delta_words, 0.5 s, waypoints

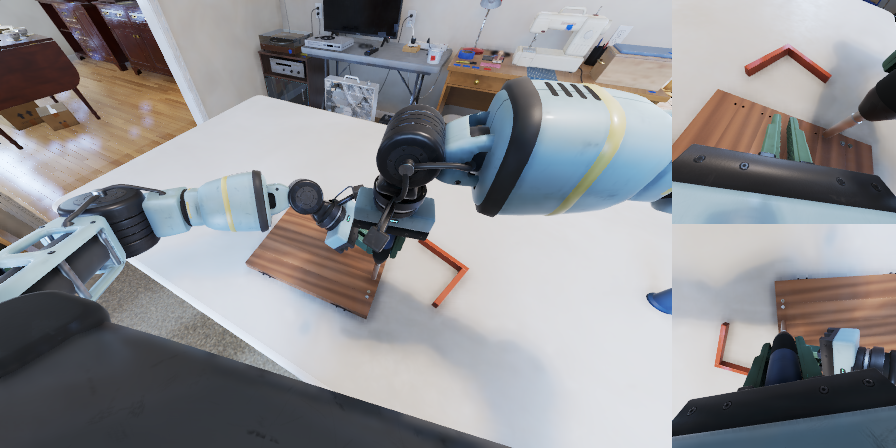R 85 347 231, 0 100 1, -97 0 24, 32. L 93 444 299, 76 62 -19, -25 0 -97, 10. Base. Head 14 50. Camera 1254, 0 77 64, 100 0 0

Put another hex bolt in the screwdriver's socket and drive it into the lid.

R down 11 tipaway 0 close 32 L down 17 away 1 tipaway 0 B500501500 E500500
